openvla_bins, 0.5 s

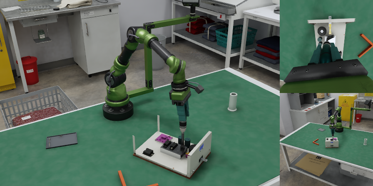R 184 95 1322, 17 91 39, -45 42 -79, 30. Camera 905, -4 -89 -46

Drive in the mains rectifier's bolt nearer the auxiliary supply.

128 125 126 128 128 128 0
